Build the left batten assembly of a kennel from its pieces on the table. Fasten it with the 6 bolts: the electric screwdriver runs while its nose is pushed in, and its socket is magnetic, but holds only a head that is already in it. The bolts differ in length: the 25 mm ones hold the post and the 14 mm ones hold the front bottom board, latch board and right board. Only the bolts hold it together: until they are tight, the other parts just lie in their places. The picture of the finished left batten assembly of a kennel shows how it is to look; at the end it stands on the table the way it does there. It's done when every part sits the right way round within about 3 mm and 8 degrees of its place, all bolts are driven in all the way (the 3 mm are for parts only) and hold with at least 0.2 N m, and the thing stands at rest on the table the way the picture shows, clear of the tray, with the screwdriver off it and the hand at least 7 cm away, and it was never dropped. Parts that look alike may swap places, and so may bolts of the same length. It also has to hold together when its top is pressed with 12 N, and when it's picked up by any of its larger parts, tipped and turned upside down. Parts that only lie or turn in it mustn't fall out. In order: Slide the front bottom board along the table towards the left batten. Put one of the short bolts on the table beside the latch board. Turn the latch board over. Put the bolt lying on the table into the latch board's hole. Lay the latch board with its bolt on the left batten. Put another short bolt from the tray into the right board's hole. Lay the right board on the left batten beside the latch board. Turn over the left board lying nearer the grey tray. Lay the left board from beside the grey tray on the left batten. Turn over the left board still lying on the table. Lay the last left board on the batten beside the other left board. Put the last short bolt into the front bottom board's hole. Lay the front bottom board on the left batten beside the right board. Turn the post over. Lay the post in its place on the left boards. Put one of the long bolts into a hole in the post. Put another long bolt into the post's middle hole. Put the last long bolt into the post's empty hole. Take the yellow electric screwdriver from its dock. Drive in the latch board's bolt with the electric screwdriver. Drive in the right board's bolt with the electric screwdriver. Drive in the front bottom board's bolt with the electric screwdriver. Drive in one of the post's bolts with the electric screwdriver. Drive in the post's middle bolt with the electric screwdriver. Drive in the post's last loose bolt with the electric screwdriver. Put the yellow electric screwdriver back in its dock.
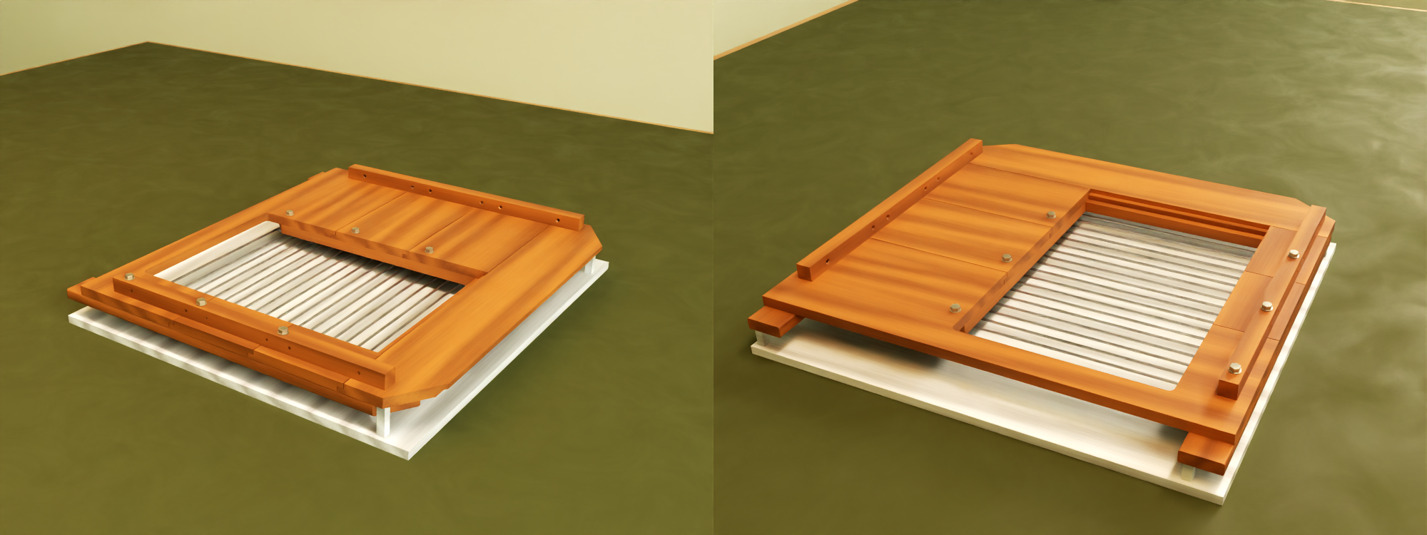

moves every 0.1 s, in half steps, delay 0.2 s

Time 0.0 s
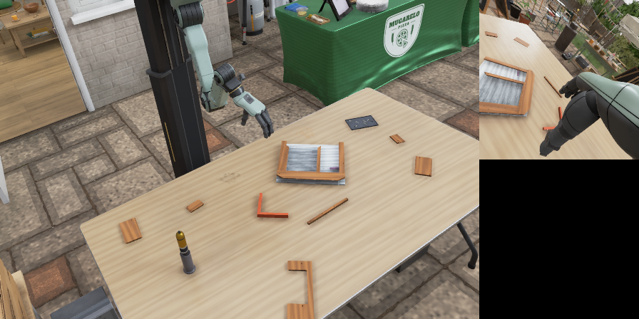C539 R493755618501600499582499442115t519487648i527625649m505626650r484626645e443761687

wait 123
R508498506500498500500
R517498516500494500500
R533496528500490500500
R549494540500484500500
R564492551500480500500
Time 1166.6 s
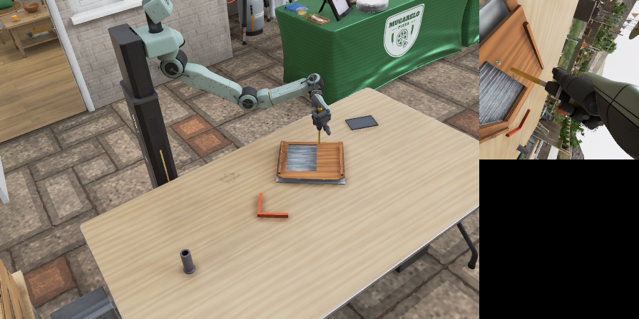C539 R557788653438535430576507435000t580614594i528539586m507537570r485536562e484779715

R499508502
hold
hold
hold
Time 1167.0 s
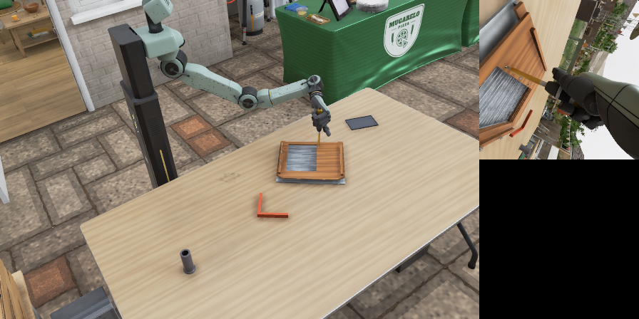C539 R557791655437535430576507435000t580614594i528539586m507537570r485536562e484780717

hold
R500498500501500498500
hold
hold
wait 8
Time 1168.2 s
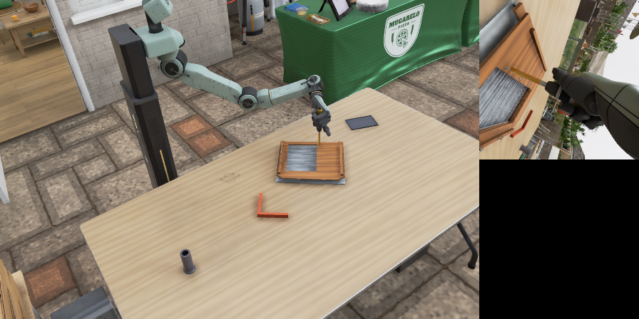C539 R557791654437535430576507435000t580614594i528539586m507537570r485536562e484780717

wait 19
R498500501
hold
R498500501
R498500501
hold
hold
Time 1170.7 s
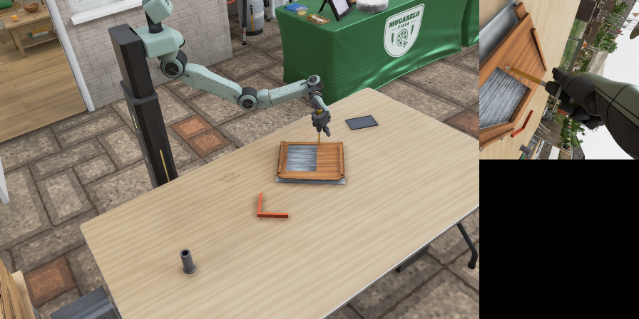C539 R557791654437535430576507435000t580614594i528539586m507537570r485536562e484780717

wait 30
R500502500
R500506500
R500506500
R500506500
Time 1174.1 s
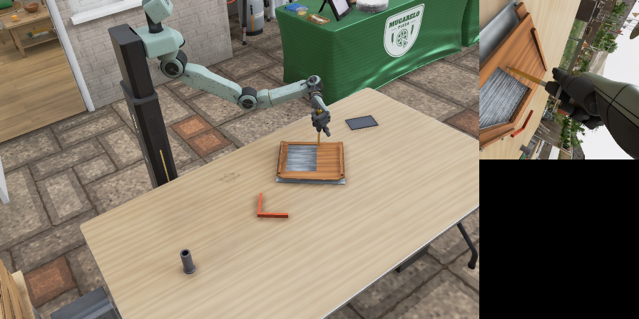C539 R557792654437535430576507435000t580614594i528539586m507537570r485536562e483780717

R498506501
R498508499
R498510499501500502500
hold
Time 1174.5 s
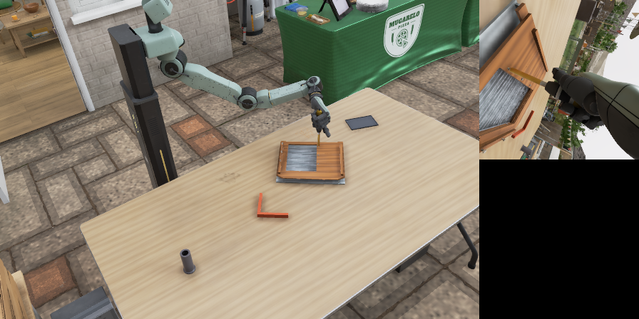C539 R556793654438536431576506435000t580614594i528539586m507537570r485536561e483781717

R498510499
hold
R499510498
R499510498
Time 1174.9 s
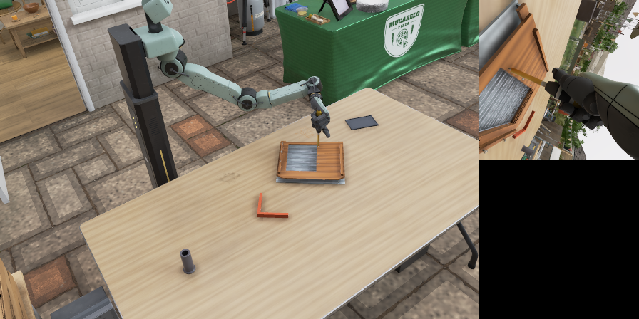C539 R556793654438536431576507435000t580614594i528539586m507537570r485536561e483781716

R498510499
R498510499
hold
R498510499
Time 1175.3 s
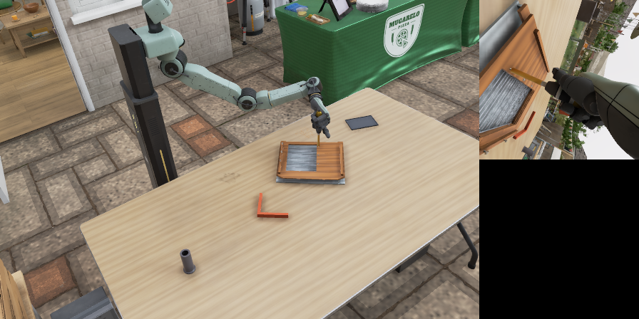C539 R556794654438537431576507436000t580614594i528539586m507537570r485536561e483781716

R498512499
hold
R500512500
R500512500
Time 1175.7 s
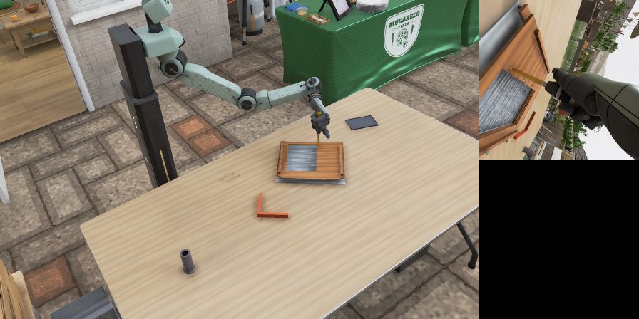C539 R556794654438537431576507436000t580614594i528539586m507537570r485536561e483782716

R498512499
R498514499
hold
hold
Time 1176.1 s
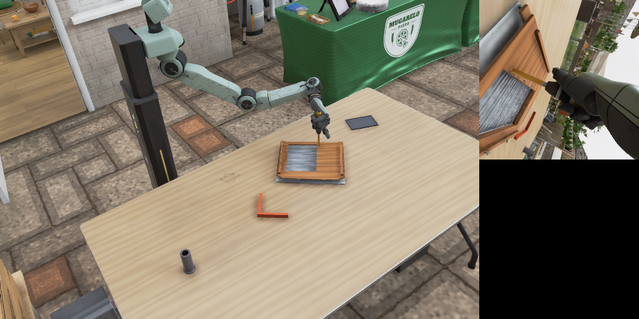C539 R556795654438537431576507436000t580614594i528539586m506537570r485536561e483782716

R500514500
hold
hold
R499514498
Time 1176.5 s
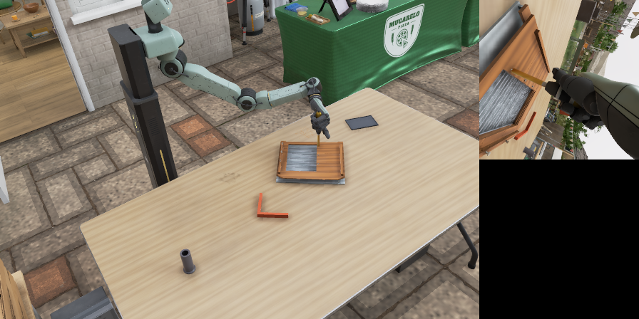C539 R556795654438538431576507436000t580614594i528539586m506537570r485536561e483782716

hold
R498516501
hold
hold
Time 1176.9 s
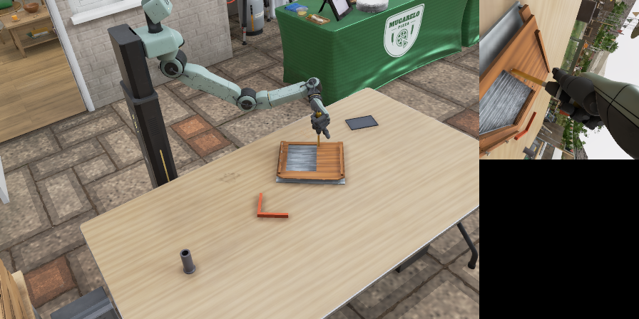C539 R556795654438538431576507436000t580614595i528539586m506537570r485536561e483782716

R499514498
hold
hold
R498516501
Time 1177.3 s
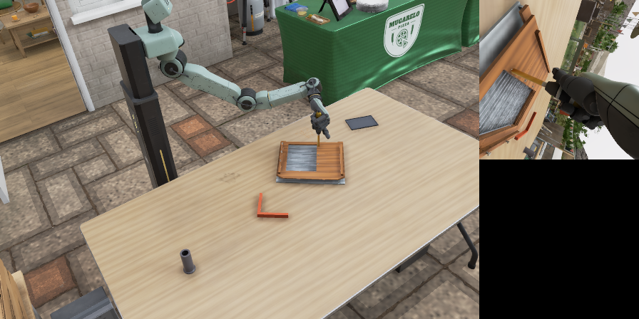C539 R556795654438538431576507436000t580614595i528539586m506537570r485536561e483782716

hold
hold
R499514498
hold
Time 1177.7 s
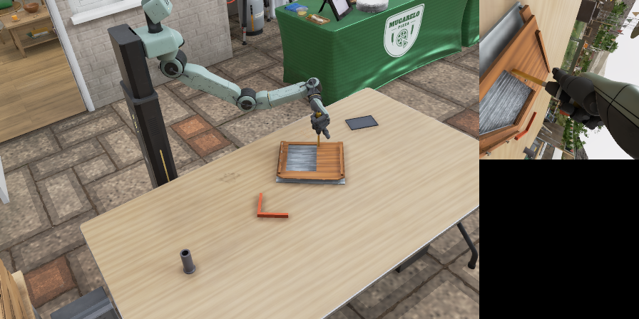C539 R556795654438538431576507436000t580614595i528539586m506537570r485536561e483782716

hold
R500516500
hold
hold
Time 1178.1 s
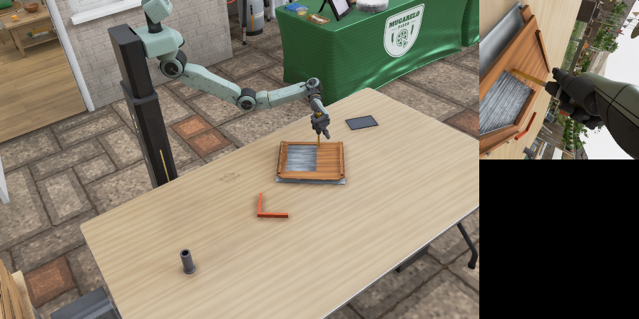C539 R556795654438538431576507436000t580614595i528539586m506537570r485536561e483782716

hold
hold
hold
hold
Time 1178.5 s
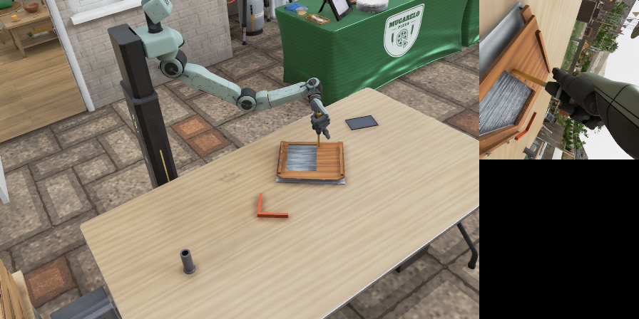C539 R556796654438538431576507436000t580614595i528539586m506537570r485536561e483782716

hold
R498516499
hold
hold
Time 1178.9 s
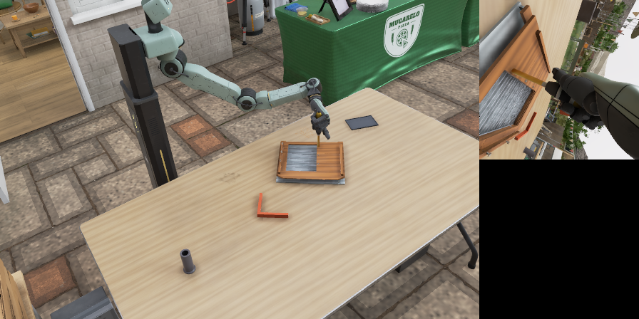C539 R556796654438538431576507436000t580614595i528539586m506537570r485536561e483782716

hold
hold
hold
R500516500
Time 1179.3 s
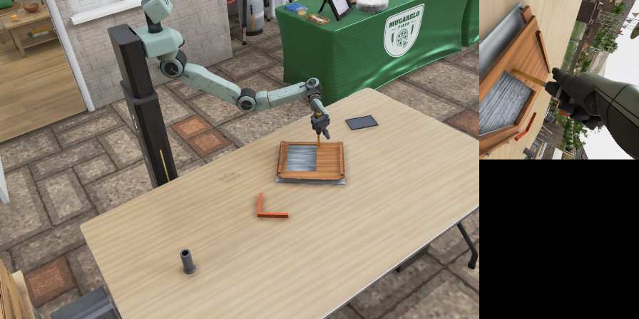C539 R556796654439538431577507436000t580614595i528539586m506537571r485536562e482782716

hold
hold
hold
hold
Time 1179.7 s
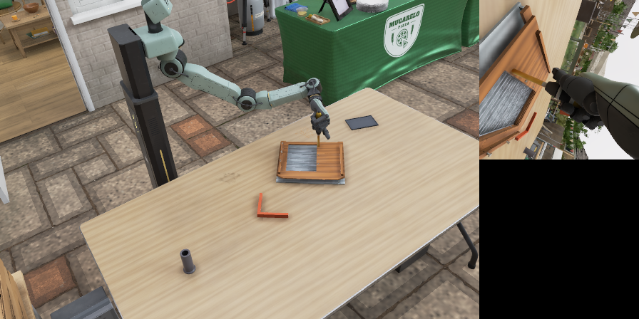C539 R556796654438538431576506436000t580614595i528539586m506537570r485536561e483782716

hold
hold
R498514499
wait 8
R500512500
R500508500
R500504500
R502498501
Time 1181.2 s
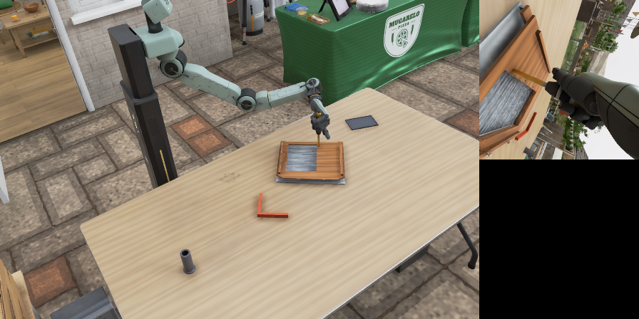C539 R556796654438538431576507436000t580614595i528539586m506537570r485536561e483782716

R501488502
R501478502
R501474502
hold
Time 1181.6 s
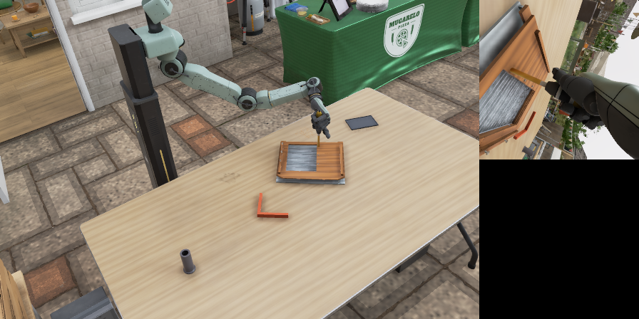C539 R556794654438537431576507436000t580614595i528539586m507537570r485536561e483781717

R498496501
hold
hold
hold
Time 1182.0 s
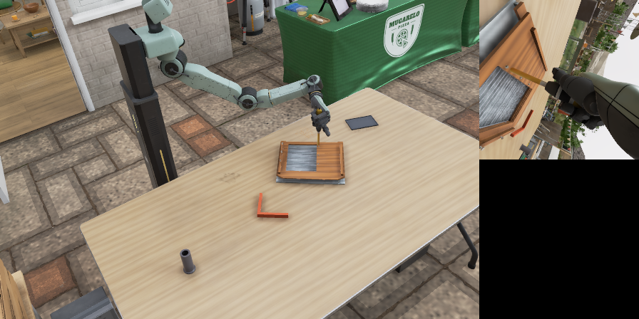C539 R556791654437535430576507435000t580614594i528539586m507537570r485536561e484780717

hold
hold
hold
hold
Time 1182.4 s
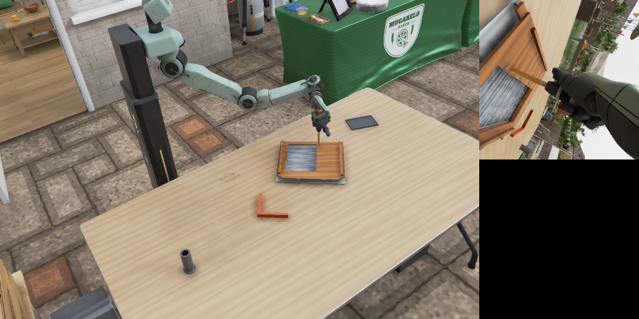C539 R557791654437535430576507435000t580614594i528539586m507537570r485536561e484780717

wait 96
R500496500
R498490501
R494482502
R480474503
R462468506
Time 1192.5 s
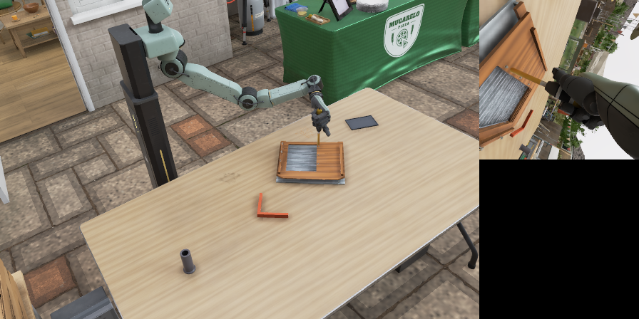C539 R556791654437535430576507435000t580614594i528539586m507537570r485536561e484780717

R443472510
R429480514
R417486517
R411490516
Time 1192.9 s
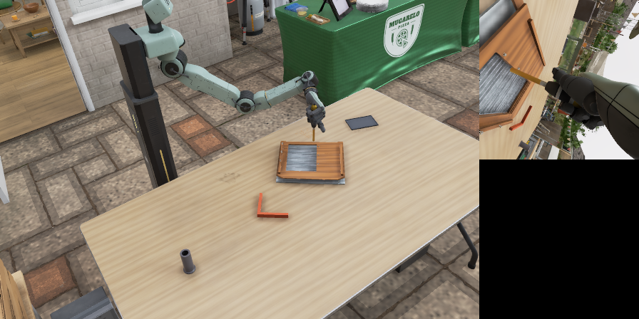C539 R549785656438536430576507436000t580614594i528539586m507537570r485536561e479787717

R407498516
R403502517
R413508516
R431514513
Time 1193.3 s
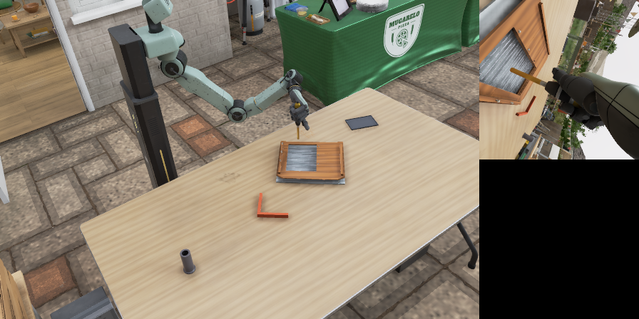C539 R532783658438536430577507436000t580614594i528539586m507537570r485536561e467801719

R455514510
R479512506
R492506502
R498502501
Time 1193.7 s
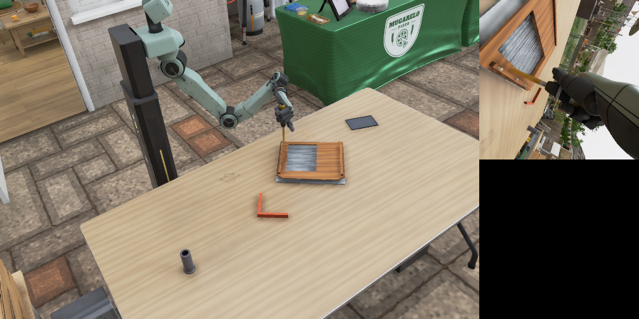C539 R514785661438536430577507436000t580614594i528539586m507537570r485536561e455809720

hold
hold
hold
hold
hold
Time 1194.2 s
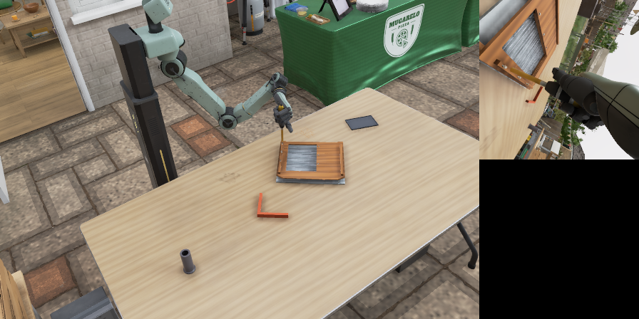C539 R513786662437535430576507435000t580614594i528539586m507537570r485536561e455810721

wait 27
R498500501
R498504501
R498506501
R498508501502500499500
R500508500
R500504500
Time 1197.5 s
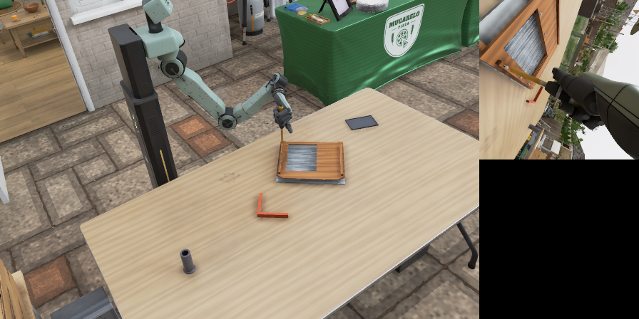C539 R513787662437535430576507435000t580614594i528539586m507537570r485536561e454810721

R500500500501500498500
hold
hold
hold
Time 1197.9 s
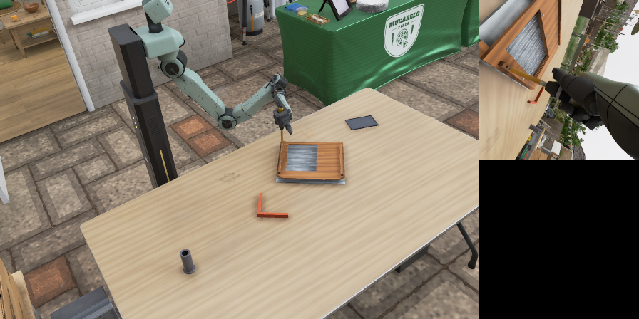C539 R513789662437536431576507435000t580614594i528539586m507537570r485536561e453811720

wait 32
R498500501
R498502501
R500504500
R500506500
R500504500
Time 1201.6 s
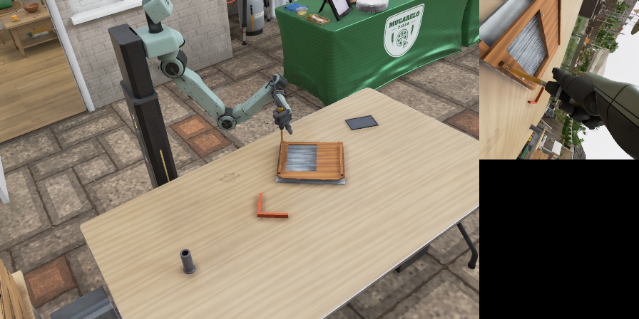C539 R512789662437536431576507435000t580614594i528539586m507537570r485536561e453811720

R498504501
R498506499
R499508498
R499506498
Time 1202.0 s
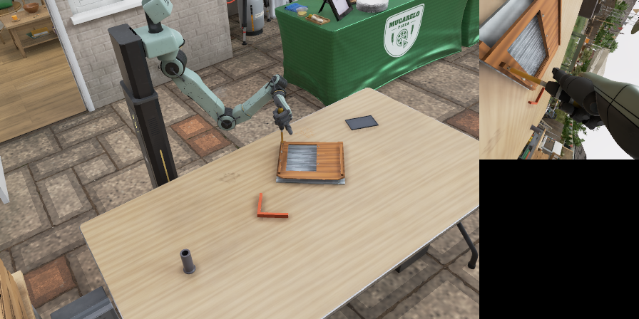C539 R513790661438536431576507435000t580614594i528539586m507537570r485536561e453811720

R498506499
hold
R500506500
R499508498
